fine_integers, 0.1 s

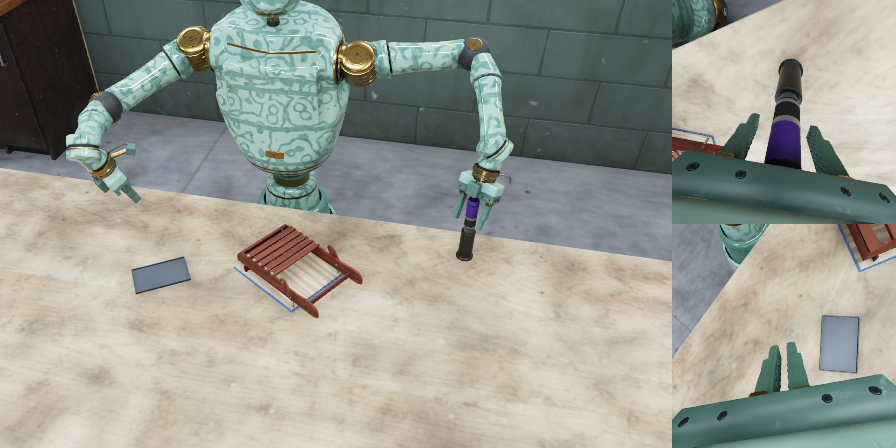R 482 -292 191, -32 27 -91, 65 76 0, 9. L 329 597 141, 31 -17 -94, 51 86 1, 63. Base. Camera 1659 533 1214, -74 -17 -65, -22 98 0
48197,-29244,19147,-9485,-25536,-2044,946,32885,59675,14093,7349,26911,-1268,6256,0,0,0

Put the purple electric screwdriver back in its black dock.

48229,-29251,19151,-9485,-25534,-2042,973,32887,59682,14075,7341,26916,-1275,7045,1,1,0
